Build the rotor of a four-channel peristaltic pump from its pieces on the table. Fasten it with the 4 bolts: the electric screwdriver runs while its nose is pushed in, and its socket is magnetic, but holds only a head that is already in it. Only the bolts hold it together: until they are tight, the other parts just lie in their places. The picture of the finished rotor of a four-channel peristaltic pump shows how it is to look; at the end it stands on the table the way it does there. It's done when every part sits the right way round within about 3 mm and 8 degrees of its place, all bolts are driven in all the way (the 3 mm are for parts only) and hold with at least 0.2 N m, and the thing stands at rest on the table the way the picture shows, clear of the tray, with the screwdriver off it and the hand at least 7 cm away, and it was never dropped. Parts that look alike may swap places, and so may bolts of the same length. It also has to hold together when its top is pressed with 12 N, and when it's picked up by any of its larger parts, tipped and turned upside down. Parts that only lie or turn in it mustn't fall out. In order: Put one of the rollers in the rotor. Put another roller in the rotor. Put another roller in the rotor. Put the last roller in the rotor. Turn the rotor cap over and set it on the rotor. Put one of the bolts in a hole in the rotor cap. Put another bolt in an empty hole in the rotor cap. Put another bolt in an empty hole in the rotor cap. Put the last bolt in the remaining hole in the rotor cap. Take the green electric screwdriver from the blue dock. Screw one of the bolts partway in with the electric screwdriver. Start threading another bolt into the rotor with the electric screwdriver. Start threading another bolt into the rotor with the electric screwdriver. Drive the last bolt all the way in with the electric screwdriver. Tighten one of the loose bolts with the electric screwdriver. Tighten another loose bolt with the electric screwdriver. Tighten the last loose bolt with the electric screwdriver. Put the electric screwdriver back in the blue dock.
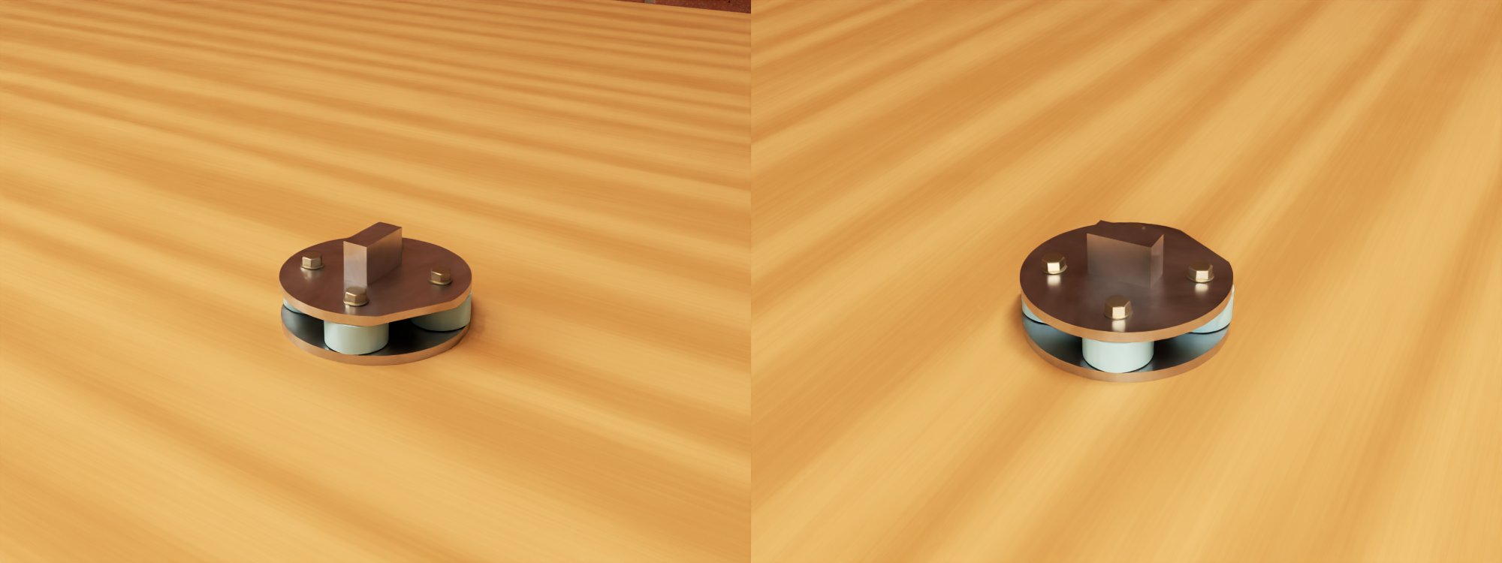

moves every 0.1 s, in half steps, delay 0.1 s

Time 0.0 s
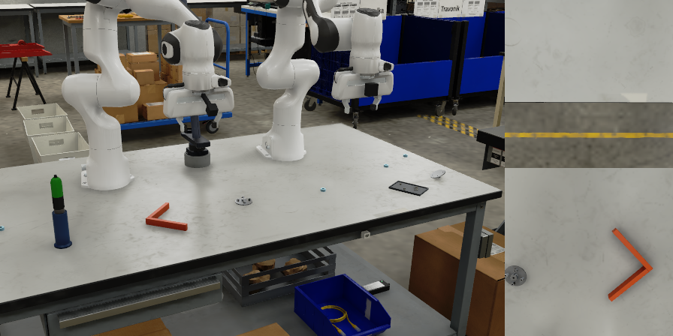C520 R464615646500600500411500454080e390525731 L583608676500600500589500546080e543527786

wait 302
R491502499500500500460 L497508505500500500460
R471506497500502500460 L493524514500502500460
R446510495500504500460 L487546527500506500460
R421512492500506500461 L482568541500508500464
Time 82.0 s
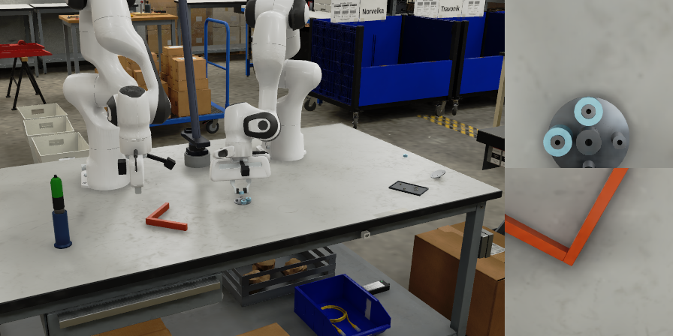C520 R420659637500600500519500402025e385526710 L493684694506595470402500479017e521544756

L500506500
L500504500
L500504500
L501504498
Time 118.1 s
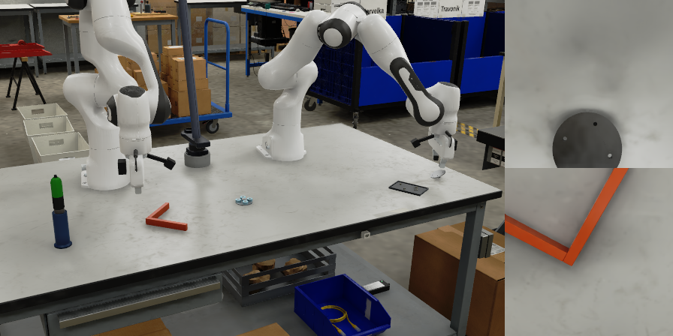C520 R420659637500600500519500402025e385526710 L671675751500600500501500600068e579553762

L500500500
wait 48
L500502500
L500514500
L500528500500502500500
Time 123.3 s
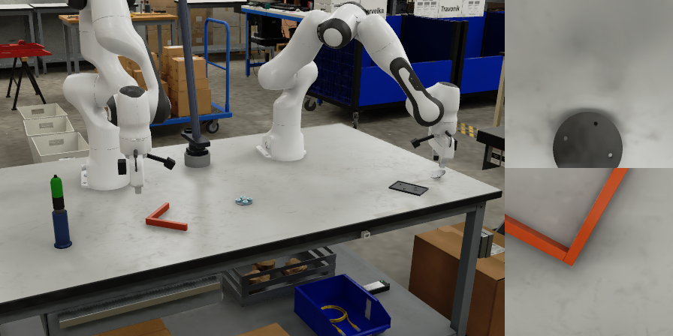C520 R420659637500600500519500402025e385526710 L671675751500600500501500600068e579553762

L499536502500504500500
L500534500
L501528498498502499500
L503524499500502500500
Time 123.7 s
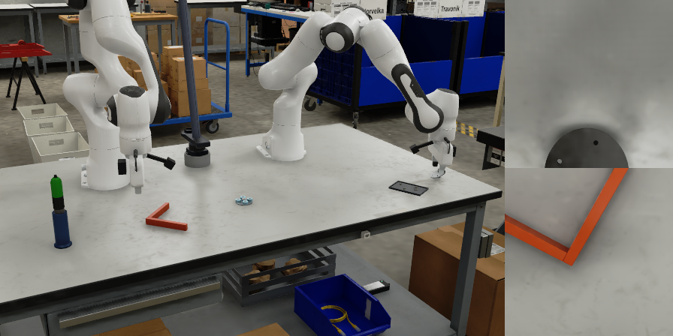C520 R420659637500600500519500402025e385526710 L671682751500600500503500600068e582557761

L501518498
L499514497
L502508501
L502504501
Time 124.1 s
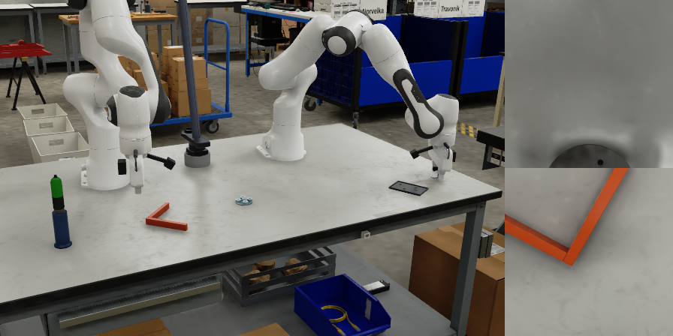C520 R420659637500600500519500402025e385526710 L672686750500600500504500600068e583560760

hold
L500500500498500499460
L500500500498500499460
L500500500500500500460
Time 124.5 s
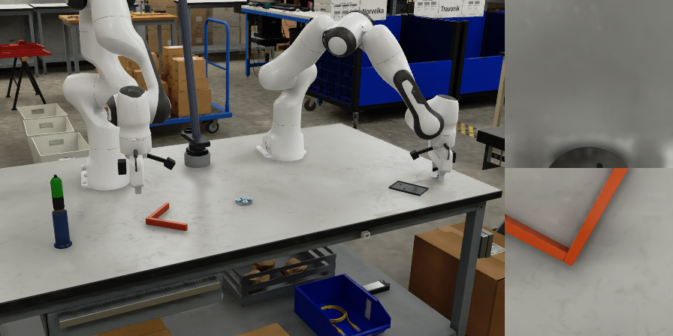C520 R420659637500600500519500402025e385526710 L672687750500600500504500600068e584560760

L498500499500500500460
L498500499500500500490
L500500500500500500490
L500500500500500500490
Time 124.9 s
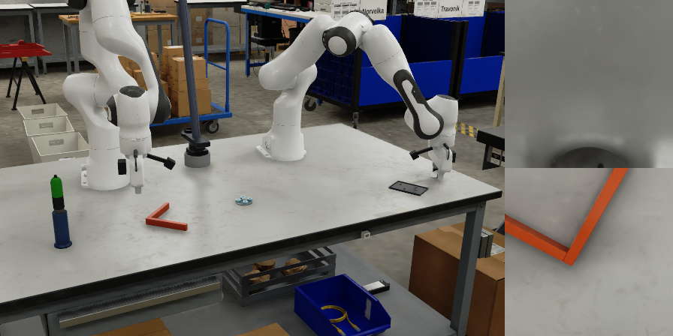C520 R420659637500600500519500402025e385526710 L672687750500600499504501600055e584560760

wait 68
R509500504501502498497 L498488499
R527500513503502492500 L495468497
R548500525507504486507 L479450488501502506500
R567498533512506479500 L448446477500506514500
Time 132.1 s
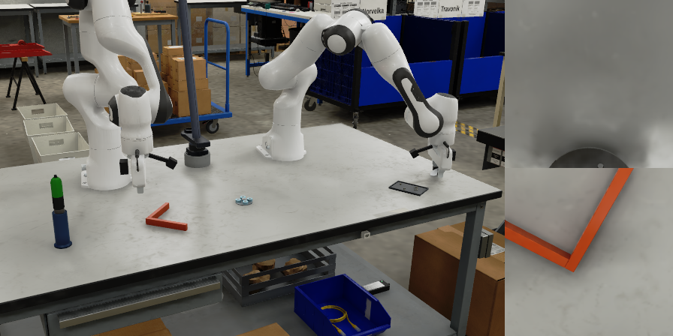C520 R423659638502600501518501402022e385526710 L671684750501600499504501600055e582558761

R576498537516508472500 L419450467496508524500
R576498537516510470500 L402458463495510533500e460456519
R572498537519510469500 L396468461494512537500
R569496534519508469500 L391476458493512539500
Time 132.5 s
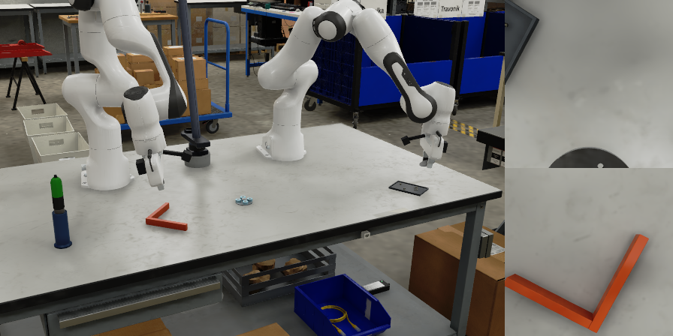C520 R438658646521597511513508401022e387526710 L656673744486599497509505599055e574548765

R568494532519508469500 L391480458491512538500
R567496533520508470500 L391482458489512538500
R565496532521508469500 L393482459489512538500
R564494531521508469500 L394482460489510538500
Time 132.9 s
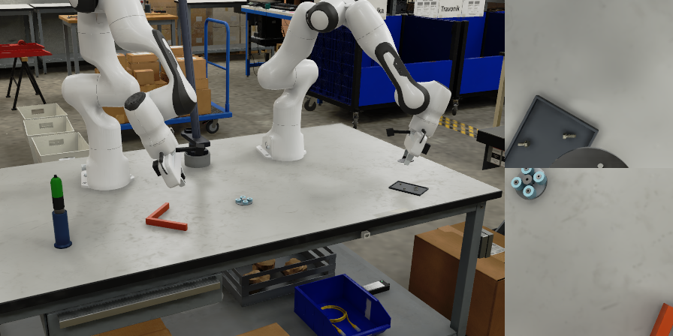C520 R452658654542588522510520402022e388527707 L634669734460591493516514598055e570542768

R564494531520508470500e496510466 L395480458489510538500
R564494531522508471500 L395480458487510537500
R563496528523508470500 L394480460487510537500
R565496529523506470500 L393478462486508539500
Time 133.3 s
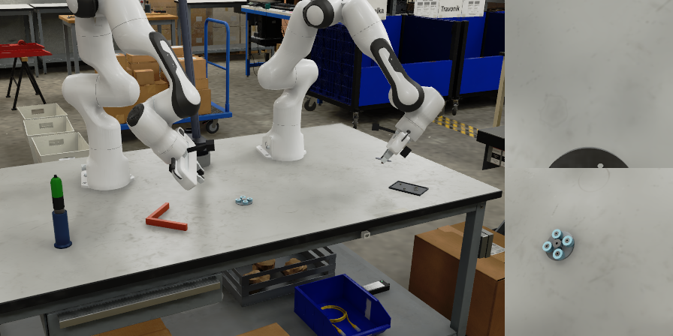C520 R466657661561572532510533406022e388529700 L611665725437577489518527595055e567540770

R562496533525506471500 L394476460484508538500
R562494533525506471500 L394476457484508538500
R562494530523506470500 L392476456484506538500
R562496533522504471500 L394478457484506538500
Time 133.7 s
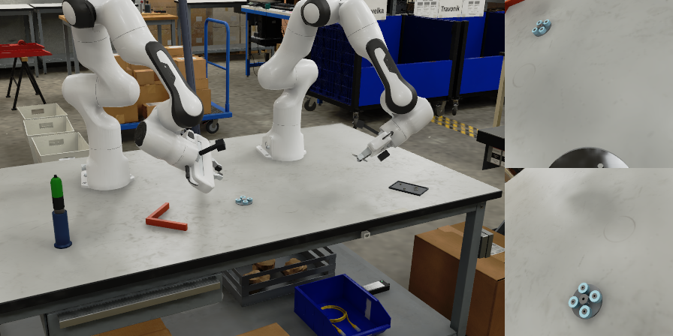C520 R480656668576551539514546412022e388534688 L589660717419557487515542590055e566540769

R562496533523502472500e497548430 L397476459484504535500
R561496531526502472500 L399478460483504536500e492512476
R560496529525504471500 L397478459483504536500
R562496530525502471500 L394482460484502538500
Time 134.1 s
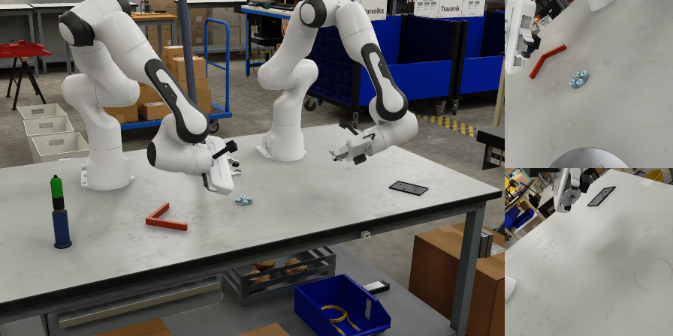C520 R493654675585527544522557421022e388543674 L567655707407533485506555583055e565542765

R562496533526502472500 L397480459483500536500
R561496531526502472500 L403482466483500536500
R564494534523500472500 L414484471485500533500
R565494532523500472500 L426488477488500525500
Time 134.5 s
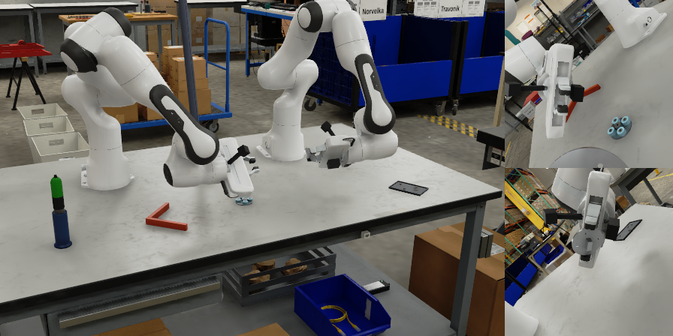C520 R507653682589501546534565432022e392557662 L545651699401506484492565575055e564546760

R561494531522498474500 L443490481490498518500
R554494527519498479500 L460494488496498509500
R543494522512500486500 L477498494
R529494517506500494500 L489500498
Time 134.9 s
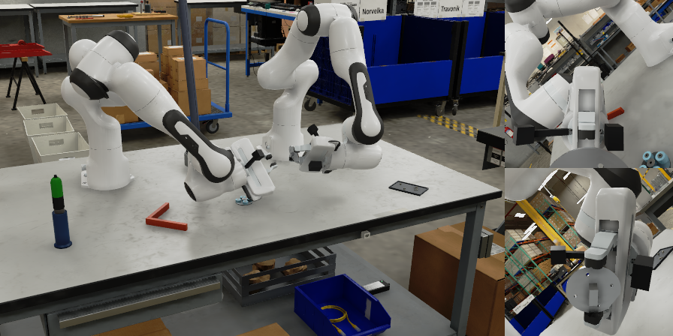C520 R520652688586478545547568444022e399573655 L533649695402491484482569571055e564549756

R515494510
R507498504
hold
hold
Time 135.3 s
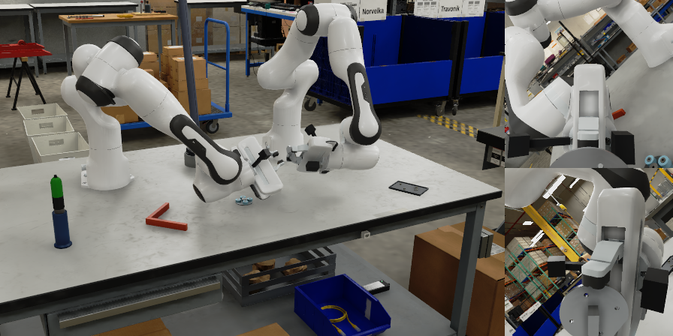C520 R524650691586474544549568445022e402576654 L531649695402491484482569571055e563549756

hold
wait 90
R506498502
R517496507
R524496511501500498500
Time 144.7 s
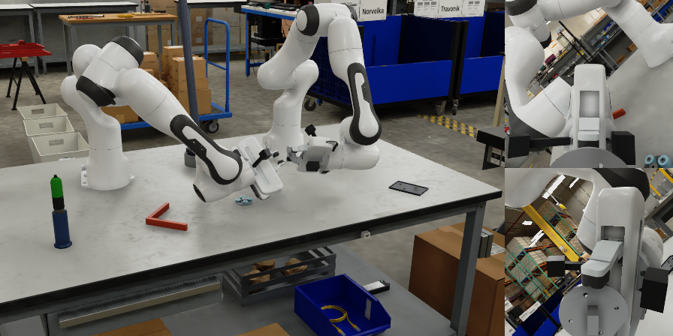C520 R525651691586474544549568445022e402576655 L531649695402491484482568571055e563549756

R525496510
R520496509
R519494511
R514496507
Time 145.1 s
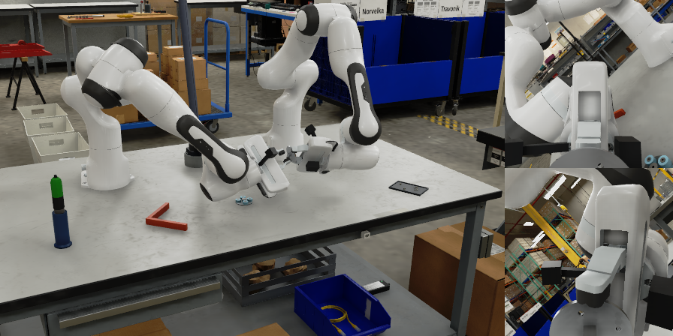C520 R530650693586473544549568446022e405577655 L531649694402491484482568571055e563549756

R511498505
R507500504
hold
hold
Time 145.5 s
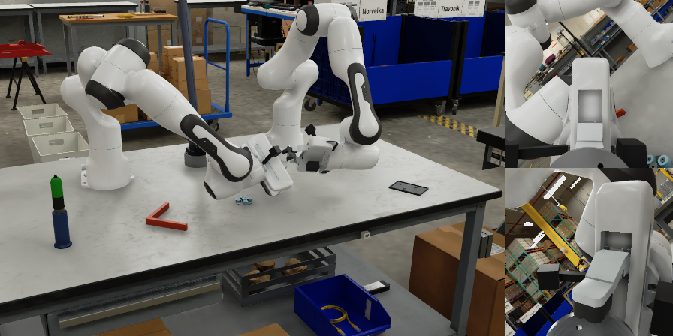C520 R532649695586473544549568446022e407578656 L531649695402491484482568571055e563549756

R500500500500500500478
hold
hold
hold
hold
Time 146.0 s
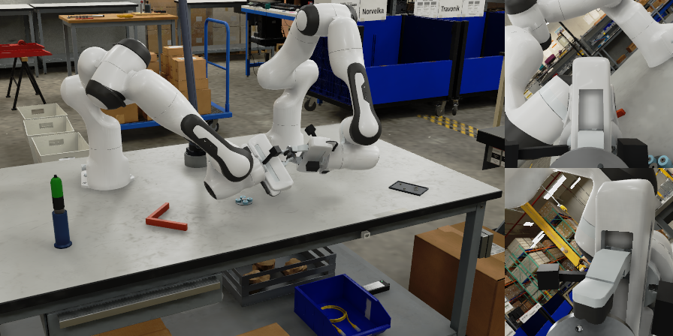C520 R532649695586473544549568446007e407578656 L531649695402491484482568571055e563549756

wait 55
L500500500500500500514
L500500500500500500513
hold
hold
hold
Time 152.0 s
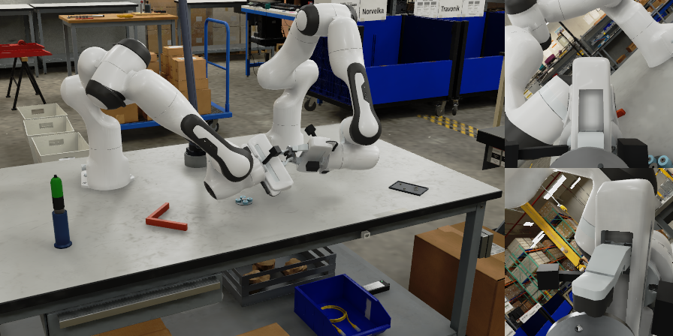C520 R532649695586473544549568446007e407578656 L531649695402491484482569571068e563549756

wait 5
L509502501
L531504504
R495502497 L556506506501500498500
R481506489499500502500 L575508510502500494500
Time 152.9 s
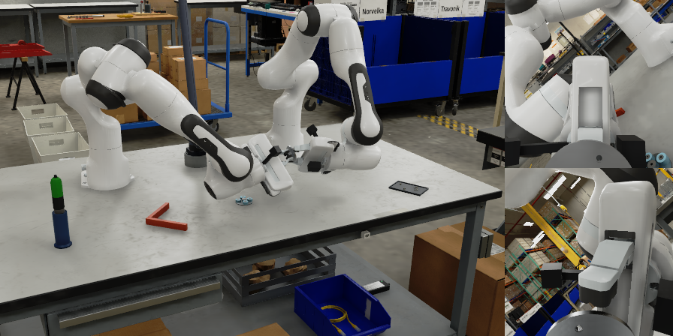C520 R532649695586473544549568446007e407578656 L534649695402491484482568571068e564549756

R468512486497500505500 L583510513506500487460
R466514489492500512500 L583512513510500478460
R470514494488500518500 L576514513513502470460
R475514495483500525500 L573512513515500467460
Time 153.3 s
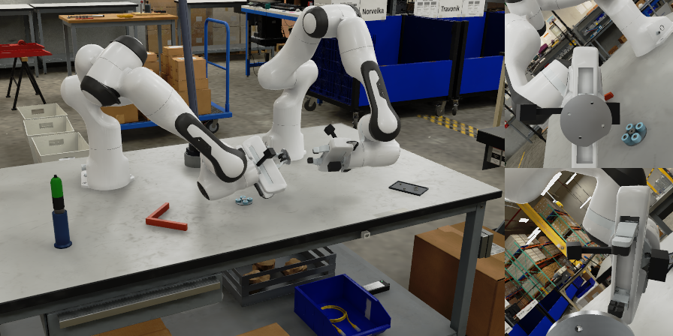C520 R527651692587478545546569444007e404575656 L551651698401501483488567574063e568549758

R478516497480498530500e494444527 L570514514516498465460
R481514497479500531500 L570512514516498465500
R481514497479500531500 L568514514516498465500
R481514499480498533500 L570514511515498464500
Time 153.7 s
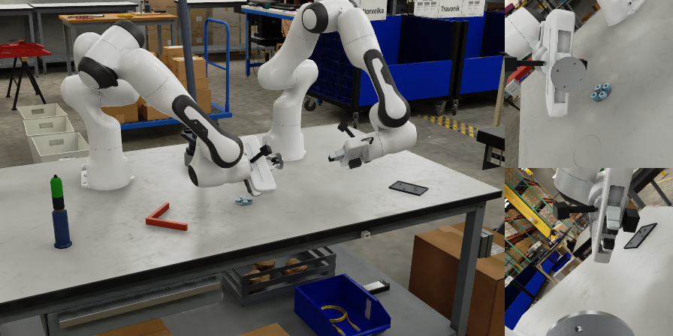C520 R522654691589502546532568434007e402563661 L567654701405527484503558581011e567545762

R481514499480498533500 L570516511515498464500
R481514499479498531500 L570514511515496464500
R479514498479498531500 L571516512515494464500
R479514498479498531500 L570516511515494464500
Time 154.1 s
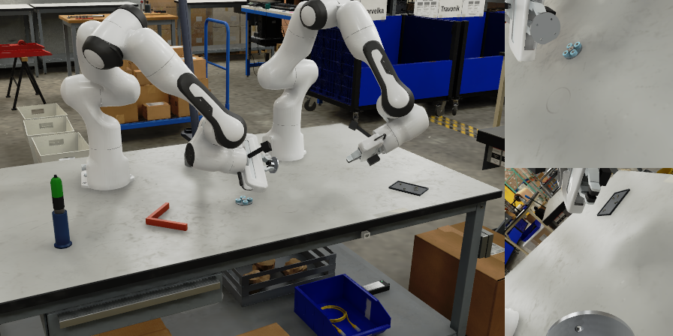C520 R517658691585530544517563424007e404553670 L582657704415552486514546588007e565542765

R479514498479498531500 L570514511515494464500
R479514498479498531500 L571512509513494463500
R481514497479498534500 L573512510513492463500e484494499
R479514498479496534500 L573512510511492462500
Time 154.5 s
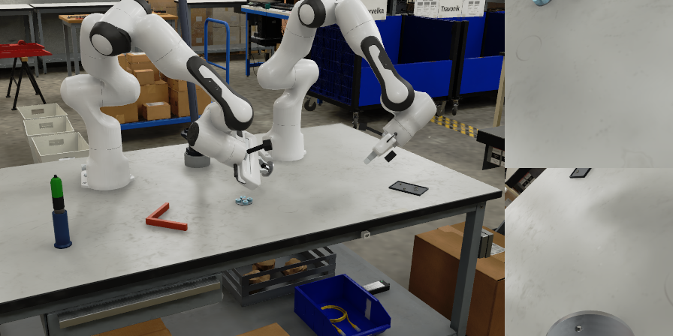C520 R513661690575554539505553415007e407546679 L597660707432573490519532593007e564541766

R478514497479496531500 L571512512510492463500
R478514497479496531500 L573512513510492463500
R481514497480496533500 L573514513511492462500
R481514499479498531500 L571514512511490462500
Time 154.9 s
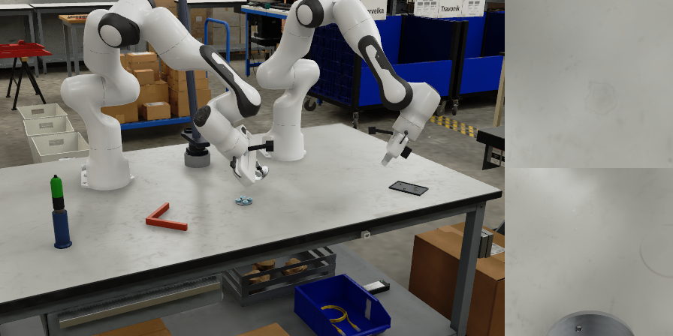C520 R508664689558575531497540408007e410542687 L613663710454588493520518596007e562540766

R481512497479498531500 L574514512509490462500
R479512498479496531500 L576518513507490464500
R479512498480494533500 L572522515506490466500
R481512499480496533500 L560526511506492470500
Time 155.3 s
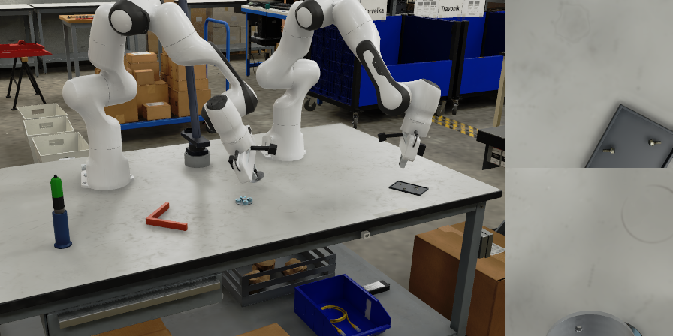C520 R504666688538590520491525404007e415538701 L630666713479598497515506599007e561542763

R479514498480496533500 L545528509506496477500
R478516497482494534500 L525530505503498488500
R476518496483496532500 L509524501
R475520495485496526500 L500514500499500497500
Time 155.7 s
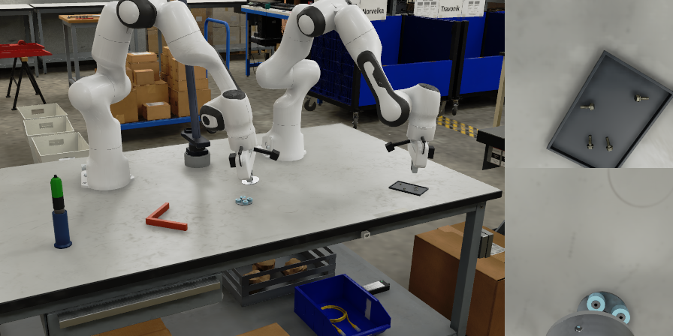C520 R500669688514599508491509401007e418537711 L640671715494600500512500599007e563546759

R479524495490498518500
R488524497496498509500
R494522498
hold
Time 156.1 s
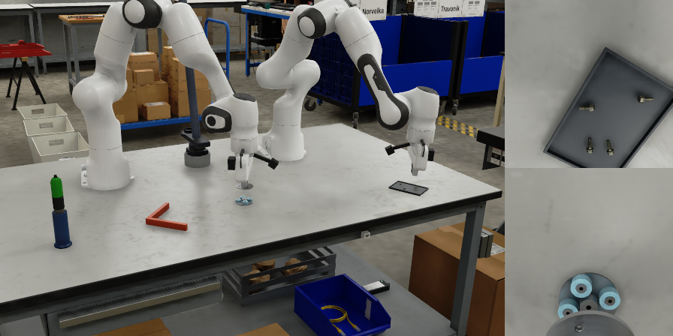C520 R495674687500600500492500400007e422539714 L640673715495600500512500599007e563547758

hold
hold
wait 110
R500510500 L500512500
R500522500 L498528499500498500500
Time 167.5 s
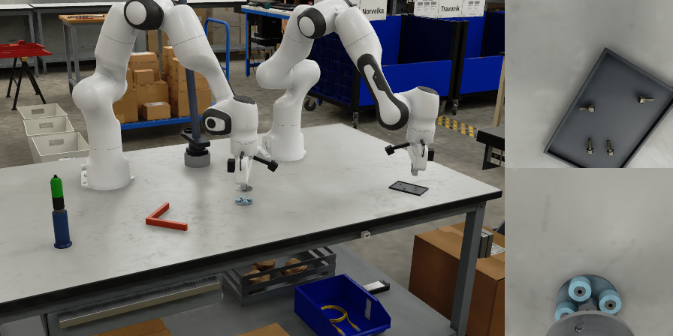C520 R495675687500600500492500400007e422540714 L640673715495600500512500599007e563547758

R499530502500502500500 L498540499
R501526503 L499540497500496500500
R501524503 L500536500
R501520503 L500532500500498500500
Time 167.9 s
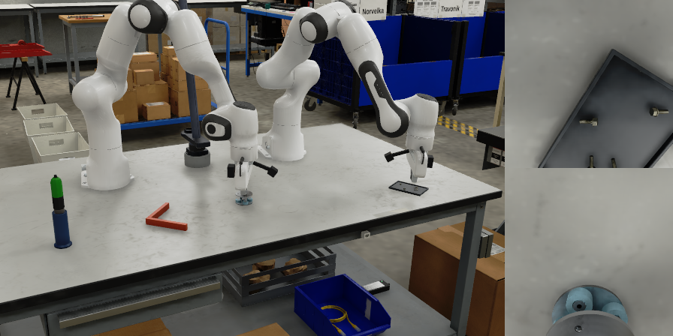C520 R495681687500600500491500400007e426543713 L640680715495600500510500600007e565551755

R499516502 L503526499500498500500
R500510500 L502522501
R501506498 L500518500
L500512500
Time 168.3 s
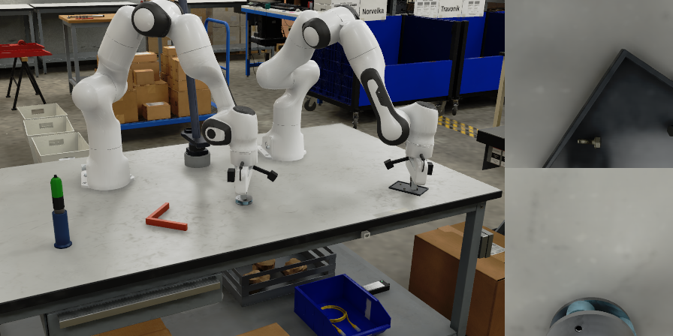C520 R495684687500600500491500400007e428545712 L640686715495600500508500600007e567554752

L500506500
hold
hold
L502500501500500500493
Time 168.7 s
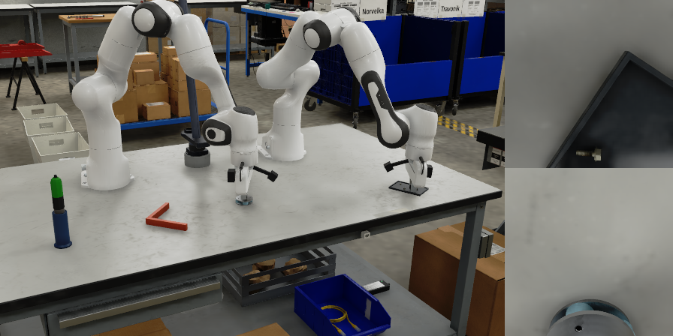C520 R495684687501600500491500400007e428545712 L640687715495600500509500600007e568555752

hold
hold
hold
hold
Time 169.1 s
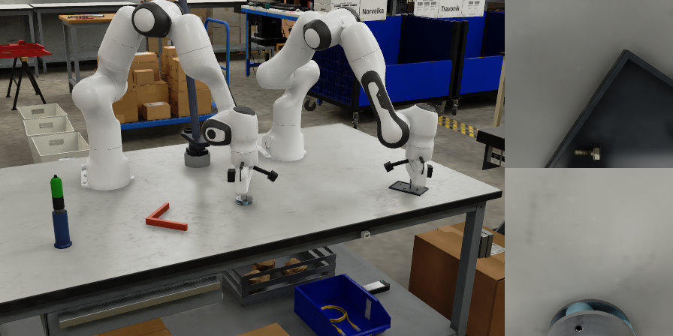C520 R495684687501600500491500400007e428545712 L640687715495600500509500600001e568555752

hold
hold
hold
hold
